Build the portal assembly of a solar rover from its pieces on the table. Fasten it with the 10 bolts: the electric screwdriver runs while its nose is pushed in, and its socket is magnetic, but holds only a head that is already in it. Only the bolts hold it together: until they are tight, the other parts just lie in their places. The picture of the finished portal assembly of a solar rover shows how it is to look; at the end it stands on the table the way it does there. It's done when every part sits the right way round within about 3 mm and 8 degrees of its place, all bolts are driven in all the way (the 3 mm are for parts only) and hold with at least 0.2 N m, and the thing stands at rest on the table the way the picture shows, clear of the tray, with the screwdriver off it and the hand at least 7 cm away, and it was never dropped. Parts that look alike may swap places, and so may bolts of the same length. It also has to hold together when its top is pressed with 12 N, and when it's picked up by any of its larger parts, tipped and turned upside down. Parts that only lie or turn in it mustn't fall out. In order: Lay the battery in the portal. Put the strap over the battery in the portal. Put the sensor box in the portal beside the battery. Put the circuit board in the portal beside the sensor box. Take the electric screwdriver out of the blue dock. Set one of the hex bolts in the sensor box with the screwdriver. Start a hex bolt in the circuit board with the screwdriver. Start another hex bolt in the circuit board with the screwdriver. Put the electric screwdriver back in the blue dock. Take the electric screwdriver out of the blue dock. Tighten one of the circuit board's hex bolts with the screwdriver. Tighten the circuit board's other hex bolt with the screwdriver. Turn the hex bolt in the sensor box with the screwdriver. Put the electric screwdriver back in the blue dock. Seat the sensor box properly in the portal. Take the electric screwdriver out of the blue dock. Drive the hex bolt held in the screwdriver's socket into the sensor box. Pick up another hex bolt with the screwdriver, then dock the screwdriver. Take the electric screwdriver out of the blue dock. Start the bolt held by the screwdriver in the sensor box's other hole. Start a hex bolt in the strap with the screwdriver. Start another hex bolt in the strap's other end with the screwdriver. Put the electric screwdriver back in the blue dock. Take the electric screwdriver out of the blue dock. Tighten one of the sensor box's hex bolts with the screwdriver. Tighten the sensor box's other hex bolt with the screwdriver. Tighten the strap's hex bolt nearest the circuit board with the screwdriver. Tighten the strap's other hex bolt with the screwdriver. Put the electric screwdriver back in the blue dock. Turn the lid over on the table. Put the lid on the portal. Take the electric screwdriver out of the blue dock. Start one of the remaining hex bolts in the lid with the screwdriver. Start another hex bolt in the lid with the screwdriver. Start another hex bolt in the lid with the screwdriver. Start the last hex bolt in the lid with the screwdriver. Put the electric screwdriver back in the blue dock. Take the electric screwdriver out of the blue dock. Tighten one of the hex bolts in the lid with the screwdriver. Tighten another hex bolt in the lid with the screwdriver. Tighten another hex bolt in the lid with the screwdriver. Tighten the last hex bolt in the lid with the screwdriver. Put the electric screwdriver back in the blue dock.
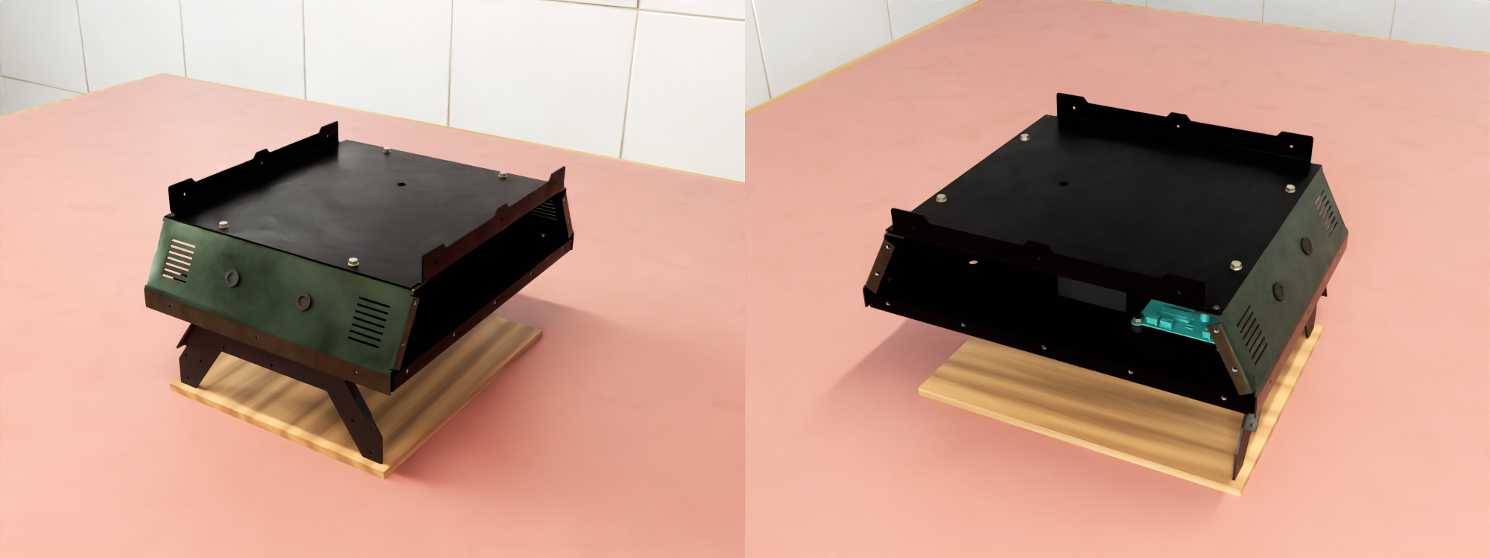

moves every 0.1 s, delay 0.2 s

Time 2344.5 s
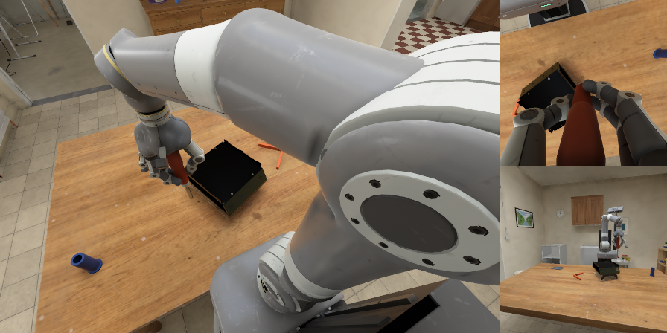C553 R457612333498600500402498480017t500476675i530507677m500517678r470595676e529524267

R544510524500488499500i500487494
R537513520500491499500
R526515512500494499500
R514515505
